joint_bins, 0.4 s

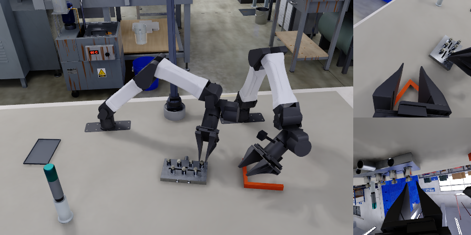R joints 65 47 63 66 149 84, 373 74 61, 79 -33 -51, 38 93 -2, 21. L joints -7 21 107 35 42 110, 480 195 103, 28 -72 -64, -94 -35 -3, 40. Camera 1211 -80 847, -81 6 -58, 8 100 -1

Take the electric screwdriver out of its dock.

111 137 103 142 129 81 87 125 127 126 132 128 129 138
